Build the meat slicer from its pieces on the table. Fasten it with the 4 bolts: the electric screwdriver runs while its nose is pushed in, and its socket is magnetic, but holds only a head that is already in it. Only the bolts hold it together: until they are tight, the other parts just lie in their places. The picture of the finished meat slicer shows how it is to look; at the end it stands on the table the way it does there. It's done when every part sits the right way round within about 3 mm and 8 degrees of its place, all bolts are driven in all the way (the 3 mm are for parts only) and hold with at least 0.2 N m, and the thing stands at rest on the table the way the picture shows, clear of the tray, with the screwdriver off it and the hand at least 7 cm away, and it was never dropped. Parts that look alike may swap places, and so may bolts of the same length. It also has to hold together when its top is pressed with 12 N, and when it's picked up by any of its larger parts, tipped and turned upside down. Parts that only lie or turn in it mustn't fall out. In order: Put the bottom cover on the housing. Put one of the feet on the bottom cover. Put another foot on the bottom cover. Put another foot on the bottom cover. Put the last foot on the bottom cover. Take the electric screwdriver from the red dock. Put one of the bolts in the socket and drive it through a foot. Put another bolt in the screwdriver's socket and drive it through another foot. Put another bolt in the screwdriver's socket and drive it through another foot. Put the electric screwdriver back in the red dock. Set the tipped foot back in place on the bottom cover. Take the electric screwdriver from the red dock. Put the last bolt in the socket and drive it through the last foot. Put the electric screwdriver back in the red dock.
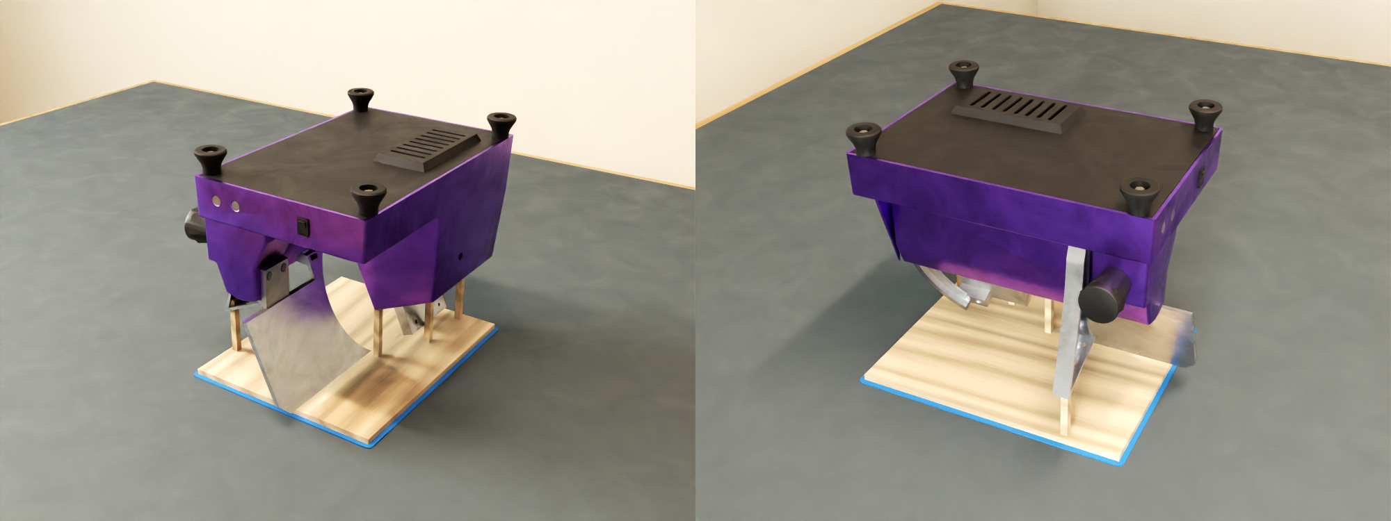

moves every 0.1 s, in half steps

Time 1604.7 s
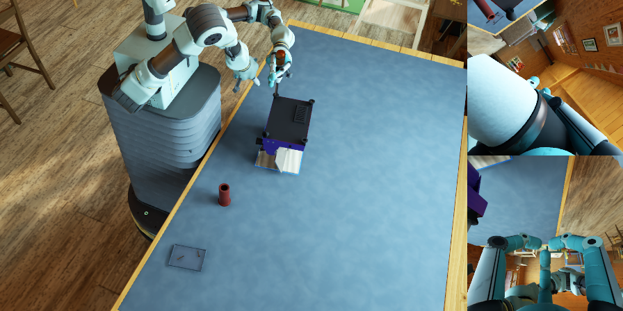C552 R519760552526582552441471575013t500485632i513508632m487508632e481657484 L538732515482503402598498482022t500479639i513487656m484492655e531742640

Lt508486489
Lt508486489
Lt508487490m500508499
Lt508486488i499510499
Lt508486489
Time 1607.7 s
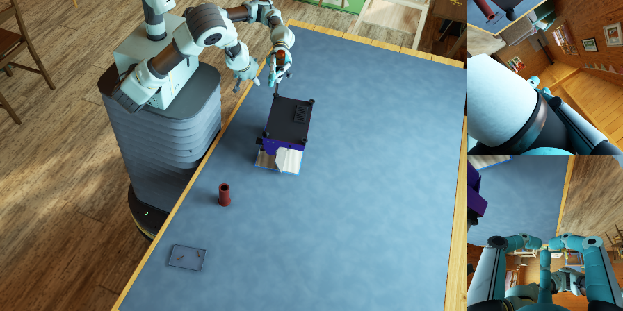C552 R519760552526582552441471575013t500485632i513508632m487508632e481657484 L538732515482503402598498482021t500480640i514487656m485492655e531742640

Lt508486489i500508499m499509499
Lt508485488i500509499
Lt508485488
Lt508486489
Lt508485488i500509499
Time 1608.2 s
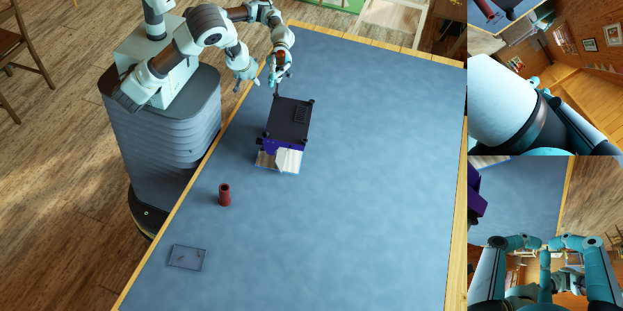C552 R519760552526582552441471575013t500485632i513508632m487508632e481657484 L538732515482503402598498482022t500480640i513487656m484491656e531742640

Lt508485488m501510498
Lt508486489
Lt508485488i500509499m501510498
Re501508494 Lt508485488
Lt508486489
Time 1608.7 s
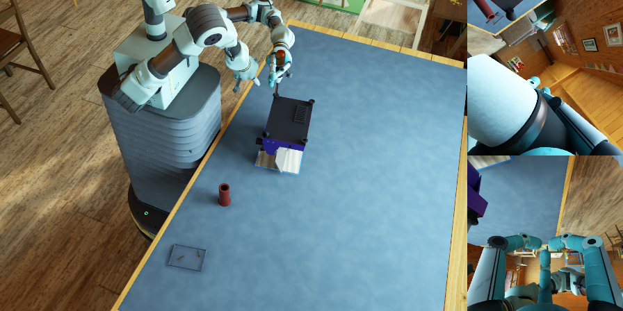C552 R519760552526582552441471576013t500485632i513508632m487508632e481657484 L538732515482503402598498482020t500480640i513488655m486493655e531742640

Re503510490 Lt508485488
Lt508485488
Re507510489 Lt508486489m499509499
Lt508485488
Re513514483 Lt508485488m498509499
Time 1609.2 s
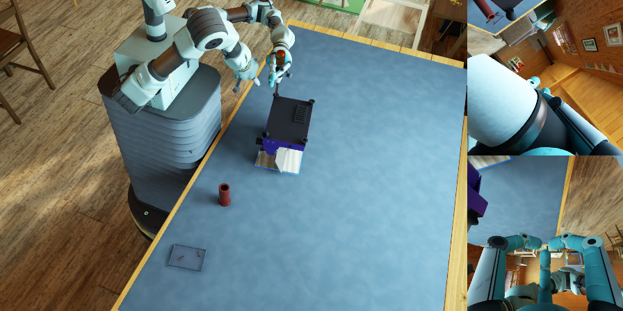C552 R519760552526582552441471576013t500485632i513508632m487508632e482658481 L538732515482503402598498482020t500480640i513488655m485492655e531742640

Re516518475 Lt508486489
Re523528462 Lt508485488
Re531542447 Lt508485488
Re538558434 Lt508486489m499509499
Re545574424 Lt508485488
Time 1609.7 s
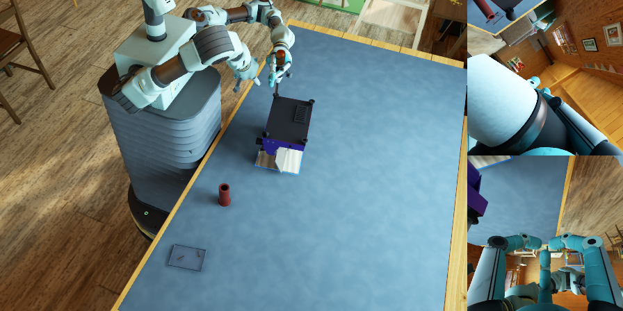C552 R520760552526582552441471575013t500485632i513508632m487508632e486664472 L538732515482503402598498482021t500480640i513488655m485492655e531742640

Re547590422 Lt508485488
Re548602426 Lt508486489
Re544610432 Lt508485488
Re541616440 Lt508485488
Re538622450 Lt508486489m501510499
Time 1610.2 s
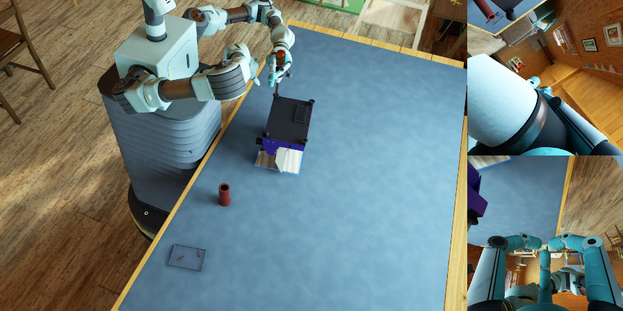C552 R519760552526582552441471575013t500485632i513508632m487508632e495684458 L539732515482503402598498482021t500480640i513488655m484492656e531742640

Re534626459 Lt508485488
Re531630469 Lt508485488
R496496500e524618482 Lt508486489
R490492505 L494502499t508485488m504512497
R480486506500502500500 L494498499t508485488
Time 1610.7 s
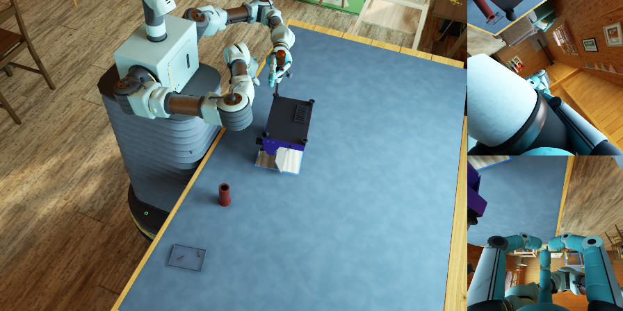C552 R519760552526582552441471575013t500485632i513508632m487508632e501707452 L539732515482503402598498482021t500480640i513488655m484492656e531742640

R470480501 L494492501t508486489
R463482485498504502500 L496486502t508485488
R458492456497506506500e483484465 L496478502t508485488
R457502427495508508500 L496466502t508486489
R457512405493508511500 L494448503t508485488m499509499
